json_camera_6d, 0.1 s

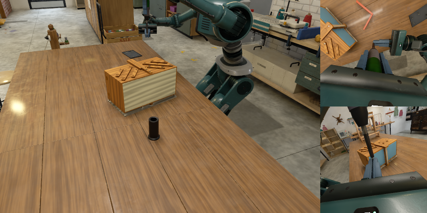R -74 -413 1359, 2 64 -77, -100 1 -2, 2. L -75 -518 1281, -1 85 53, 23 -51 82, 31. Base. Camera 1373, 0 -85 -53
{"right": {"position": [-0.074, -0.413, 1.359], "rotation": [0.005, -0.771, -0.636, -1.000, 0.007, -0.016], "gripper": 0.002}, "left": {"position": [-0.075, -0.518, 1.281], "rotation": [-0.972, -0.129, 0.196, 0.235, -0.515, 0.825], "gripper": 0.031}, "base": [0.000, 0.000, 0.000]}

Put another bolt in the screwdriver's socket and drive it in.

{"right": {"position": [-0.074, -0.414, 1.359], "rotation": [0.006, -0.772, -0.635, -1.000, 0.007, -0.017], "gripper": 0.000}, "left": {"position": [-0.075, -0.515, 1.283], "rotation": [-0.972, -0.129, 0.197, 0.236, -0.514, 0.825], "gripper": 0.001}, "base": [0.000, 0.000, 0.000]}
